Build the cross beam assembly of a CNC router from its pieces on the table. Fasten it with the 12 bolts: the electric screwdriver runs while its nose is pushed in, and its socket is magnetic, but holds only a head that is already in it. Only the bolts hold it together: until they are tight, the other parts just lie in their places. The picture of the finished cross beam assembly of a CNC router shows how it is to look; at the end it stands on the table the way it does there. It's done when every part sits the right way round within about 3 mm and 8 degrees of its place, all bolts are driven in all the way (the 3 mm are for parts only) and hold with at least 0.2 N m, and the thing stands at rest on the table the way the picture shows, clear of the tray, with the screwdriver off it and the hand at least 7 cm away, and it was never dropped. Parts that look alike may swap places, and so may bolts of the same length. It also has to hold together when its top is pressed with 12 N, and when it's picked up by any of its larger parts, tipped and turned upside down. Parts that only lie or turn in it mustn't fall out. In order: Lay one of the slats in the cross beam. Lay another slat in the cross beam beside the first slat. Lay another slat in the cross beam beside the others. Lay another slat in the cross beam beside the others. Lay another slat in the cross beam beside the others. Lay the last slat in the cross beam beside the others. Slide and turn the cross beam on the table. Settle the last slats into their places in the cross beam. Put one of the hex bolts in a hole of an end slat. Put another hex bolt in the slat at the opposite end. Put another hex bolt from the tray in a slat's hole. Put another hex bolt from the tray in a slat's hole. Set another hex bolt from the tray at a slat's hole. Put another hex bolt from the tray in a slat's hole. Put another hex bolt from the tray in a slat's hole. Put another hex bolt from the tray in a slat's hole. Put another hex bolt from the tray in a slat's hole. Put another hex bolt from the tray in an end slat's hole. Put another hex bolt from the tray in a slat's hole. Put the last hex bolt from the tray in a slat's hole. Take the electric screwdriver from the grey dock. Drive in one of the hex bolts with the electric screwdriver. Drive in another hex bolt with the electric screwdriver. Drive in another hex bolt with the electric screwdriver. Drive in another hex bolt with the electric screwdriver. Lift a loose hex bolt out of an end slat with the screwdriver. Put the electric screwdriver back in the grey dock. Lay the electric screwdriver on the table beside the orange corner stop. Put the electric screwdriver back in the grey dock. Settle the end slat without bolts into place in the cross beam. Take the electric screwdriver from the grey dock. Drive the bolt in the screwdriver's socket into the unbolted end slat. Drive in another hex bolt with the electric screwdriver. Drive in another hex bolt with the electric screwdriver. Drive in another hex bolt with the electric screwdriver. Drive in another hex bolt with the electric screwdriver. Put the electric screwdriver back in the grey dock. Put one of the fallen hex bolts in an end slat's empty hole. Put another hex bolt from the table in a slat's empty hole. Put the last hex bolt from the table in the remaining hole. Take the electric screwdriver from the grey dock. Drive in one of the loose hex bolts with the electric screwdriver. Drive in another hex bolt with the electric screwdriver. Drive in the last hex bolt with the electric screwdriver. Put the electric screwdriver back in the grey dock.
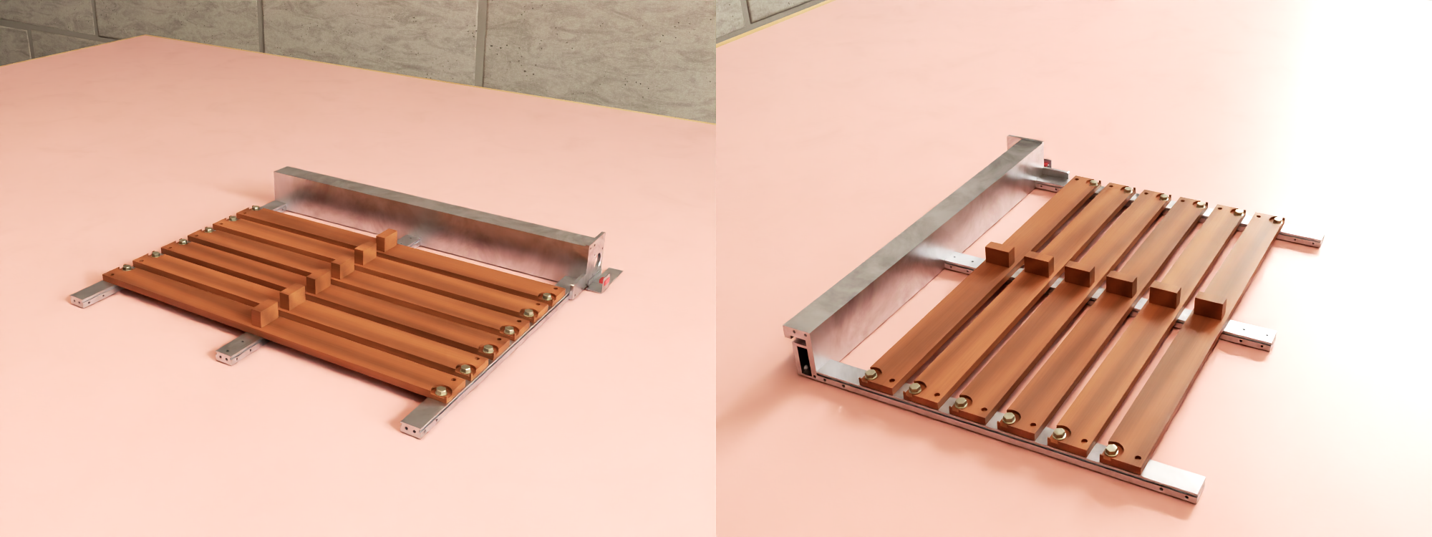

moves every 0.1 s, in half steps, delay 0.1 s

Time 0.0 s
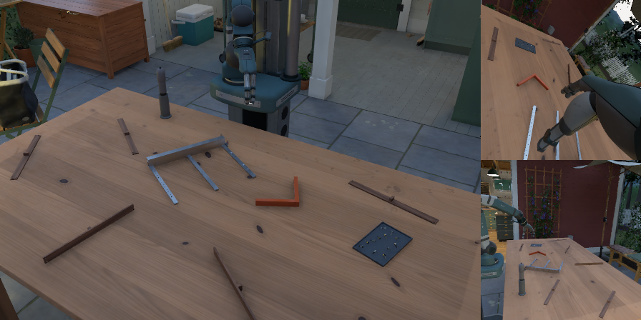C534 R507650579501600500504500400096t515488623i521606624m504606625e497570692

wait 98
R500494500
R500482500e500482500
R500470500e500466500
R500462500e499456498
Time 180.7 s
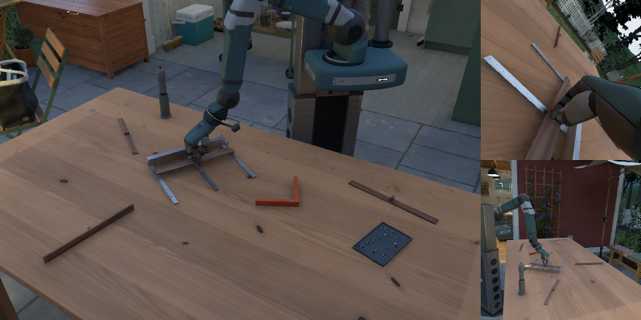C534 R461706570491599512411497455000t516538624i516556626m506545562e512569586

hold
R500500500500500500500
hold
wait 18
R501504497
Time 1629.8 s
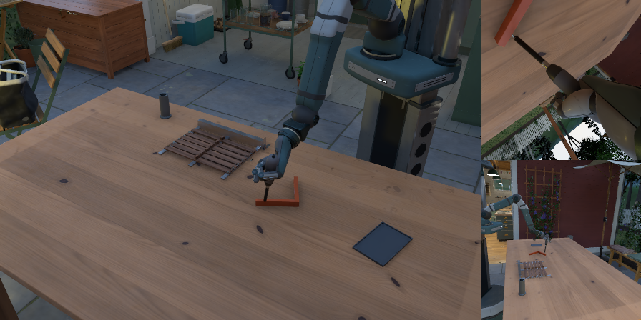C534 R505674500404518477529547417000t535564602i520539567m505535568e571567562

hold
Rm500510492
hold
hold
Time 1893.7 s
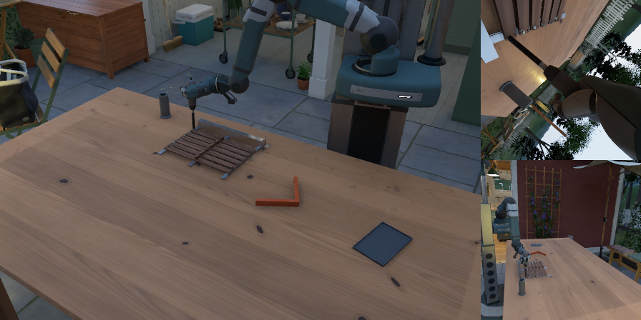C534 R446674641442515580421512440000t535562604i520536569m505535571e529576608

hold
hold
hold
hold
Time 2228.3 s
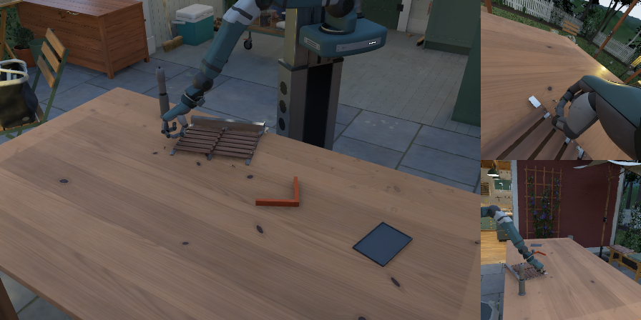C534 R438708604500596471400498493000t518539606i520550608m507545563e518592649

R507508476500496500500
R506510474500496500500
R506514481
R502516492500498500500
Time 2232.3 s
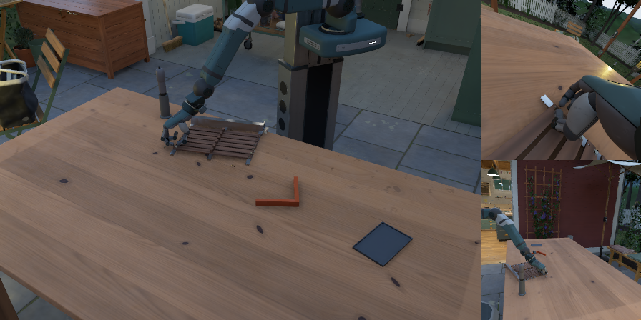C534 R439713598501596471401498490001t518535607i519558608m507543571e518597646

Rm500500501
R500498500m500500501
R500494500
R499492498
R502490495
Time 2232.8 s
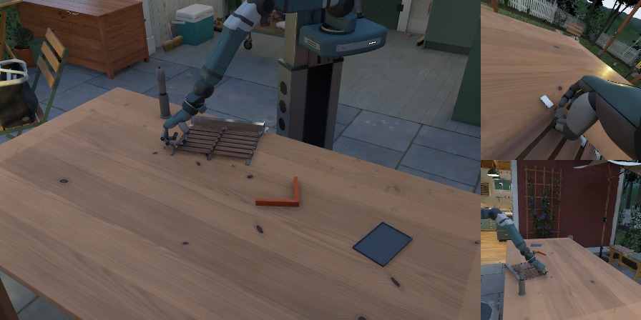C534 R439712598501596471401498490001t518535607i519559608m506543574e518597646

R503490489500498500500t500504500i500495500
R504494482
R501500477500496500500i500495500
R502504478t500503500i501496500
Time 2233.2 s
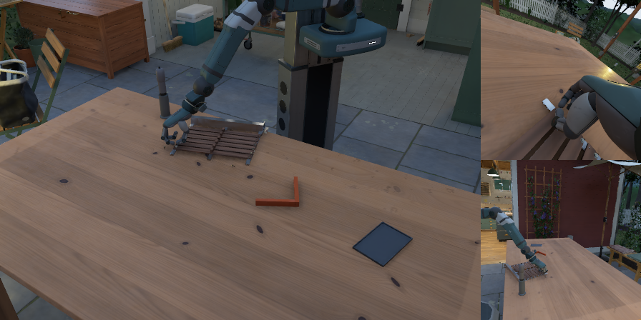C534 R440710596502595470401498489000t518538607i519555608m506543574e519596646

R503506485500498500500t500503500
R502504492t500504500
Rt500501498i500497498
Rt500501498m500500498
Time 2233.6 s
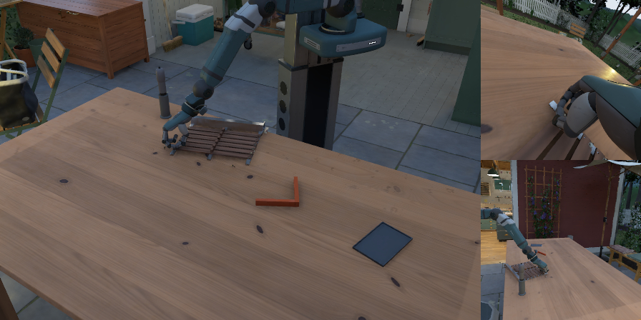C534 R440712593502596471401498487000t518541607i519553609m506543574e519598644

Rm500500497
Rt500502499
Rm500500497
hold
hold
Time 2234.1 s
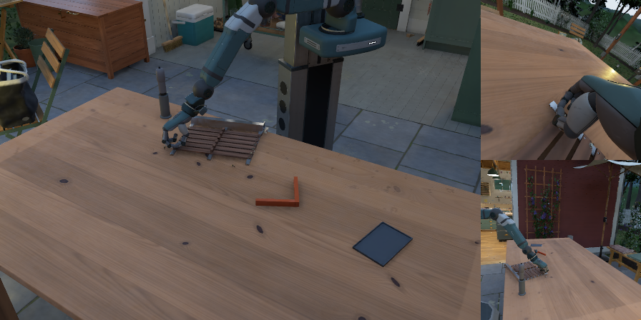C534 R440712593502596471401498487000t517540606i519552608m506543570e519598644

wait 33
R498498505
R497490515500502500500
R495484528500504500500
R493488538500506500500
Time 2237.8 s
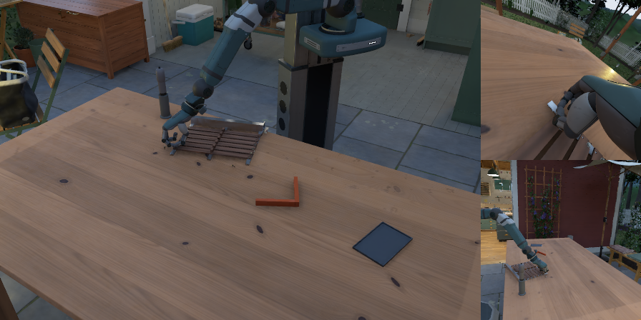C534 R439710595502596470401498488000t517540606i519552608m506543569e519596646

R492492541500506500500
R495494537500506500500
R497496529500504500500
R497498515
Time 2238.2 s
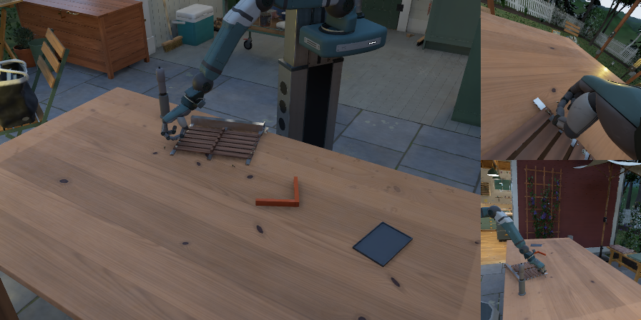C534 R438709602500596470400498492000t517540606i519552608m506543569e518593648

hold
hold
hold
hold
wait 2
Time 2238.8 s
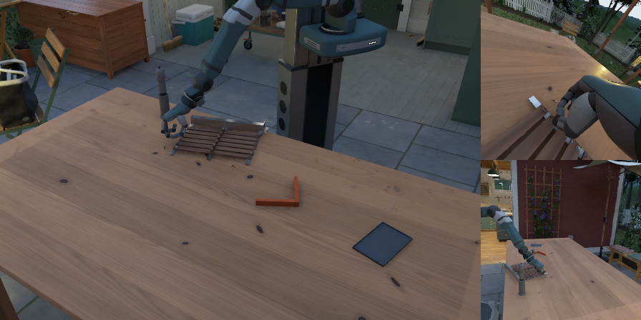C534 R438708604500596471400498493000t517540606i519552608m506543569e518592649

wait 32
R507500496
R517502486500498500500t500499500i500501500m500500502
R530506475500494500500t500497500i499505500
R539508467500492500500t500495500i499507500m500500505
R543510466500492500500m500500502
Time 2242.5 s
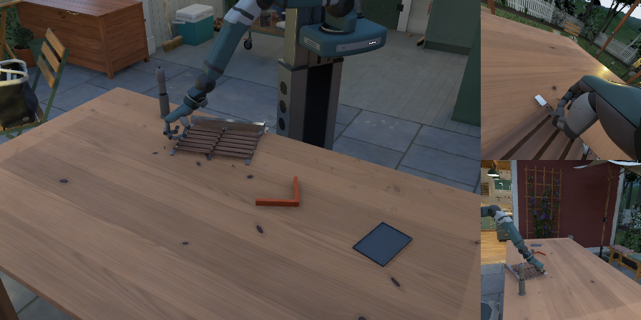C534 R441709601501596470400498491000t517539606i519553608m506543571e519592648

R538510468500492500500m500500502
R528512476500494500500
R517514486
R508516493
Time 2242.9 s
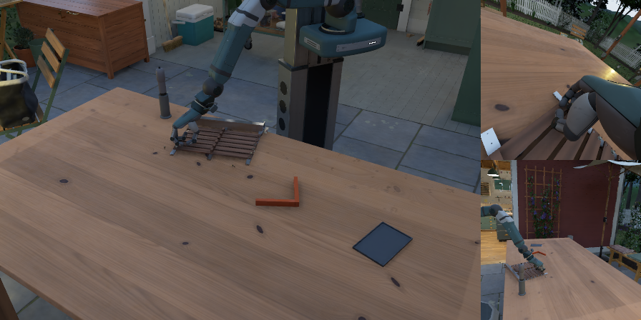C534 R449712595502596471401498485001t517535606i518559608m506543574e521592643

R503510496
R499504498
R500502500
hold
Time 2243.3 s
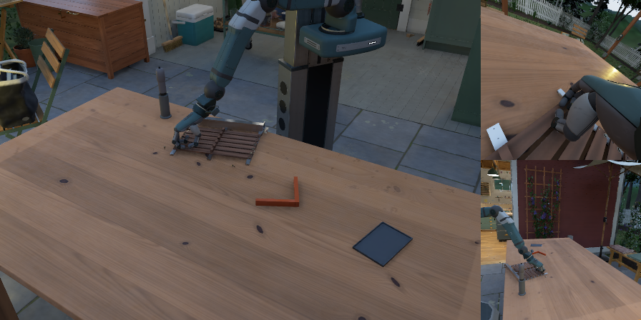C534 R450714594503595470401498485001t517535606i518559608m506543574e521593643

R500502500t500500501
hold
hold
hold
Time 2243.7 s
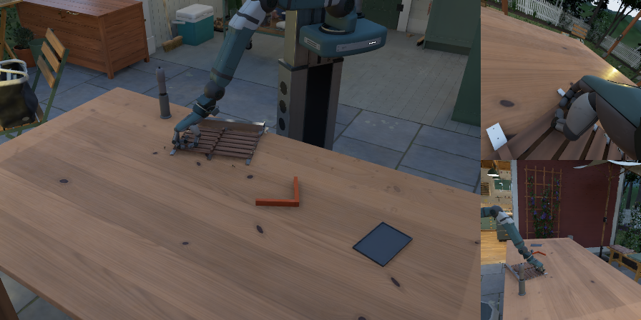C534 R450714594503595470401498485000t518535606i518559608m506543574e521593643

hold
hold
hold
R497500499t500504501i501495500
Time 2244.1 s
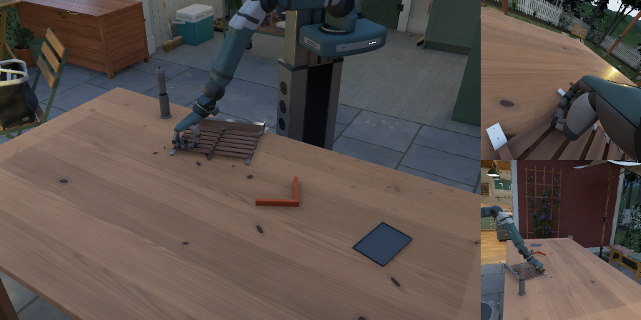C534 R450714594503595470401498485000t518536606i518559608m506543574e521593643

R492486498t500504500
R482474496i501495500
R467478497500502500500t500503500i500496500
R457494496t500503500
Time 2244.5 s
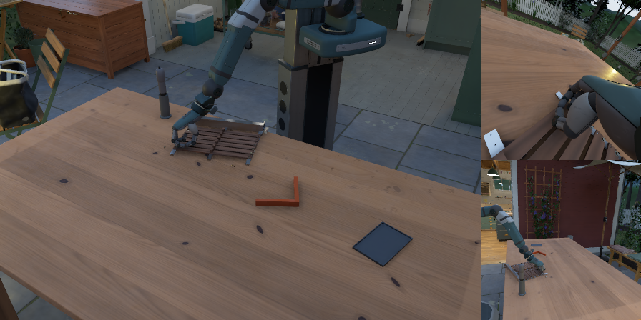C534 R448711594502596471401498485000t518539606i519554608m506543574e521592643

R464508497500502500500t500503500
R479514500500502500500t500501499i500497499
R491510500t500501498i501497498m500500498
Rm500500497
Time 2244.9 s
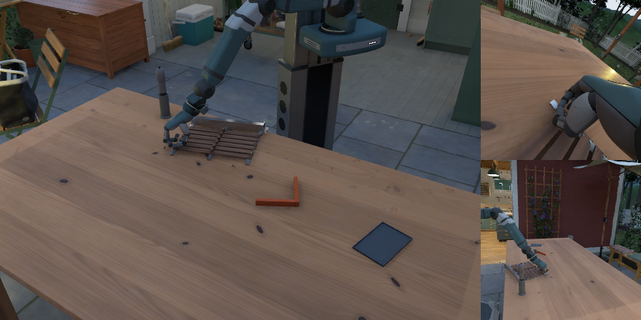C534 R441711593502596471401498486000t518541607i519553609m506543574e520597644

hold
Rm500500498
Rm500500498
hold
R498502501i500498499
R498504501
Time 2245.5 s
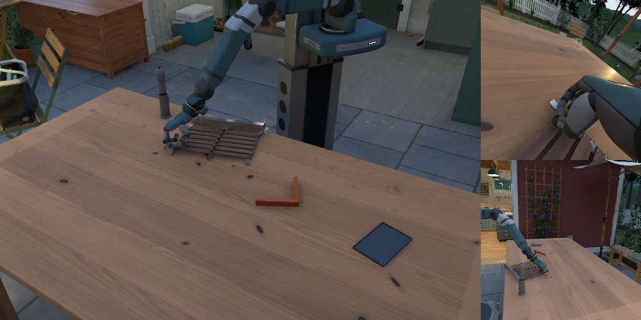C534 R441712593502596471401498487000t517540606i520552608m506543570e519598644

R499504503
R498504505
R499502507500502500500
R499502507
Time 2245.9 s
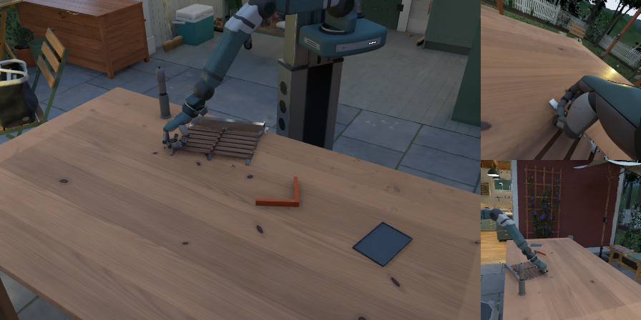C534 R440713594502596471401498487000t517540606i519552608m506543569e519599644

R499500507
R499498507
hold
R499498503
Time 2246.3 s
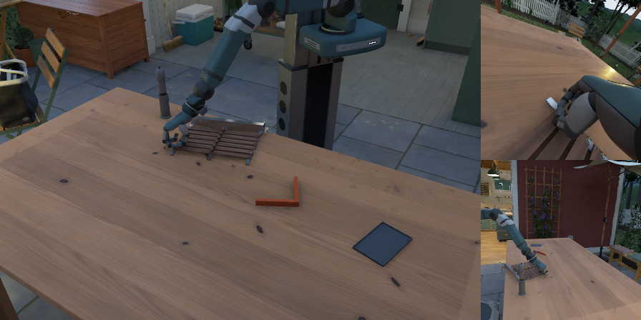C534 R440713595502596471401498488000t517540606i519552608m506543569e519598645

R497496504500502500500
R498496505
R500498504
R500498504
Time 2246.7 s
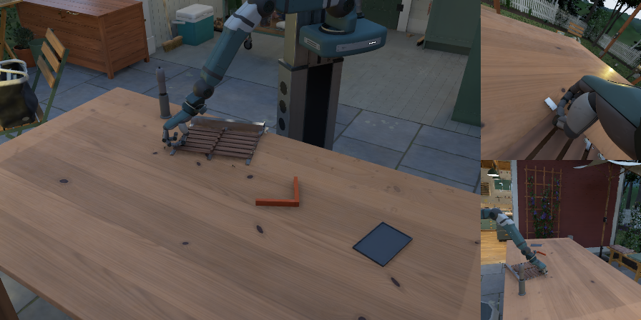C534 R440712596502596471401498488000t517540606i519552608m506543569e519598645

R500498504
R500498504
R499494503
R497490504
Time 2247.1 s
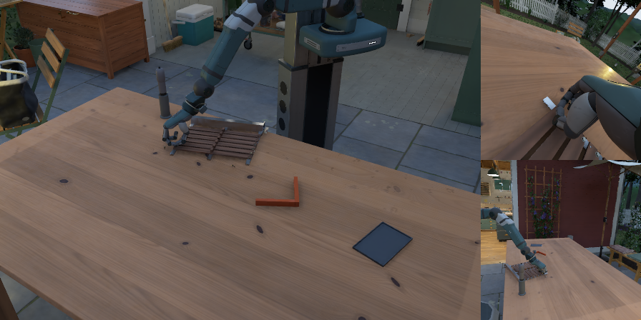C534 R440712597501596471401498488000t517540606i519552608m506543569e519597646

R492484527500506500500
R486482551500510500500
R489488538
hold
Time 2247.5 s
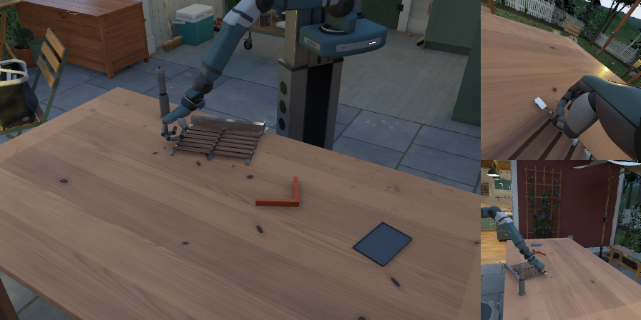C534 R438709603500596470400498492000t517540606i519552608m506543569e518593649

R501500502
hold
hold
hold
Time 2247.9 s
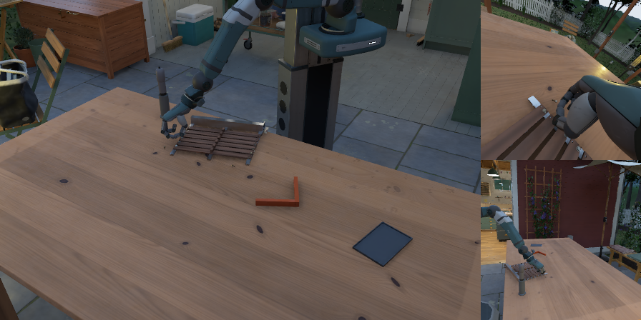C534 R438708604500596471400498493000t517540606i519552608m506543569e518593649

hold
hold
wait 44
R493500499505494502500t500501500i500499500
R483500498514484504500t500497500i499504500m500500502
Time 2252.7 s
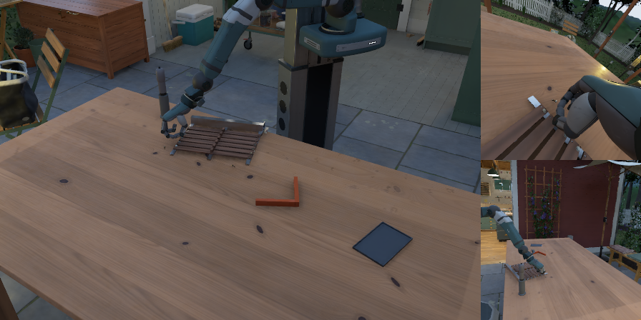C534 R438709604500596471400498493000t517540606i519552608m506543569e518593649

R478500498519478506500t500494501i499508500
R481500499521476505500t500493501i499509500m500500502
R483500498521476505500t500495500m500500502
R483500498519476506500m500500502
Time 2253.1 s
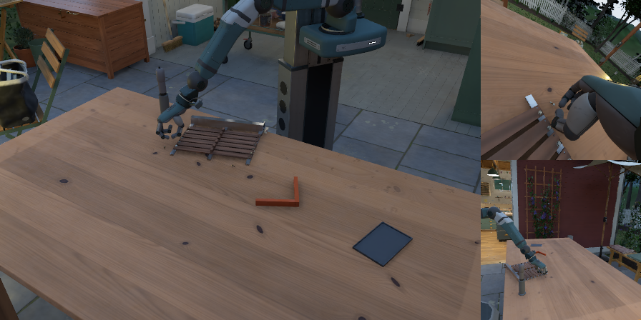C534 R434709605501599483403497478001t517535607i518559608m506543571e517596649

R481500499519476506500m500500502
R478498498519476506500
R477500499516480505500
R477500499510488501500
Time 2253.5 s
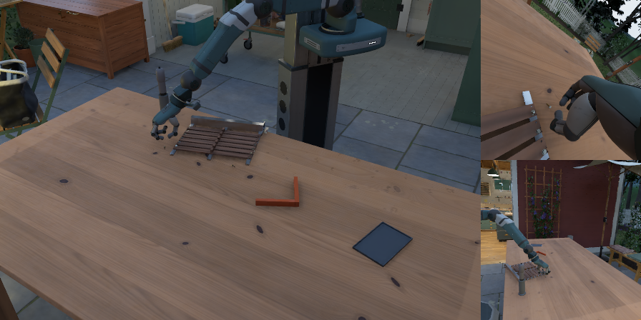C534 R429709605498600498408497460004t517533606i518561608m506543574e517600649

R484500500
R494500501501500502500
hold
hold
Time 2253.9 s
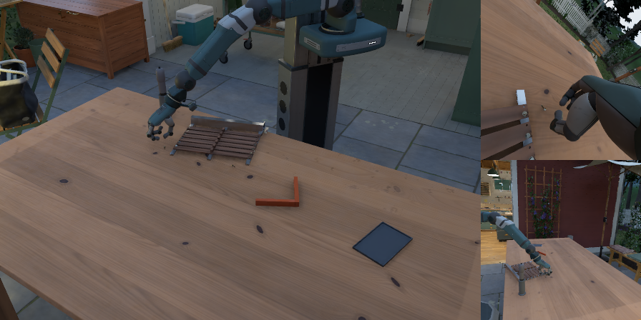C534 R426709605497600502411499455005t517533606i518562608m506543574e516604649

R500500500500500500500
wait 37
R503502496t500501500i500499499
R506510486501496502500
R509518479502492504500i500499500
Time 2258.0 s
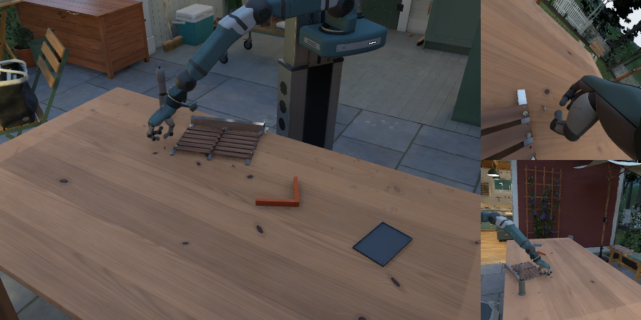C534 R426709604497600502411498454004t517533606i518561608m506543574e516605649

R509526479500494504500
R508528485499496503500
R504526491
R502518495
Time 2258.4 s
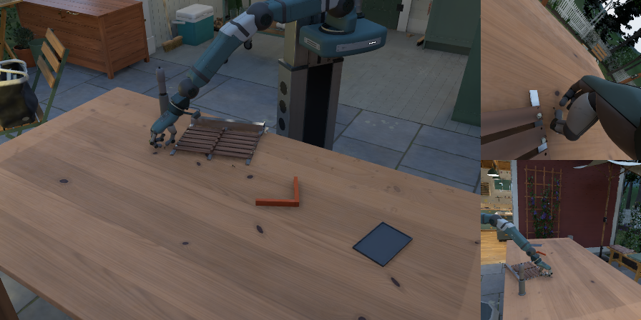C534 R428715600495600503413497451003t518533606i518561608m506543574e517609647

R502510499
R500502500
hold
Rt500504500i500495500
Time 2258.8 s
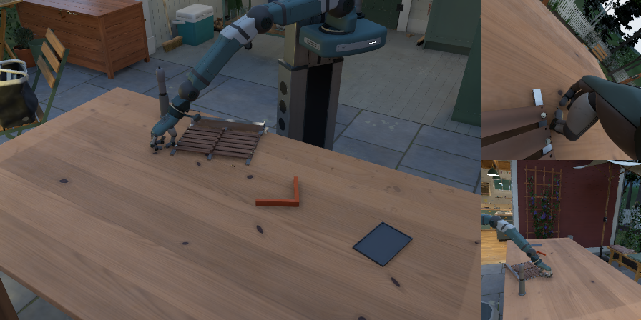C534 R428717600495600502413496451003t518533606i518560608m506543574e517612647

hold
Ri501495500
Rt500502500i501495500
Ri501495500
